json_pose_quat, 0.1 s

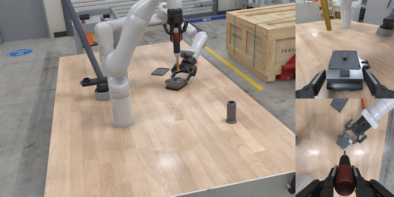R 400 -63 295, 0 0 -100, 100 0 0, 33. L 429 13 39, -63 -62 -47, -70 72 0, 85. Camera -45 -1741 753, 14 90 -41, 98 -20 -9
{"right": {"position": [0.400, -0.063, 0.295], "rotation": [0.000, 0.709, 0.706, 0.001], "gripper": 0.033}, "left": {"position": [0.429, 0.013, 0.039], "rotation": [0.478, 0.320, -0.794, 0.196], "gripper": 0.085}}

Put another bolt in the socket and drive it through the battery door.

{"right": {"position": [0.400, -0.063, 0.296], "gripper": 0.024}, "left": {"position": [0.435, 0.020, 0.054]}}
